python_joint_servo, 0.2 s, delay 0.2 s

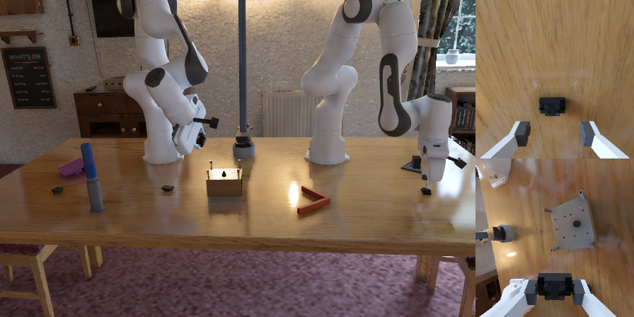R joints 10 3 15 137 32 62 -72, 417 -107 197, -45 33 -83, 84 -15 -52, 39. L joints -37 20 -4 146 6 15 -143, 396 656 47, 0 0 -100, 99 -12 0, 58. Camera 1678 177 585, -93 -12 -34, -11 99 -4
right.servo_j([0.175, 0.052, 0.263, 2.386, 0.563, 1.089, -1.249])
right.gripper.move(0.039)
left.servo_j([-0.644, 0.341, -0.062, 2.546, 0.102, 0.256, -2.491])
left.gripper.move(0.058)

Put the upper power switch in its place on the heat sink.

right.servo_j([0.305, 0.114, 0.347, 2.520, 0.363, 0.522, -1.234])
right.gripper.move(0.029)
left.servo_j([-0.643, 0.340, -0.063, 2.546, 0.101, 0.257, -2.490])
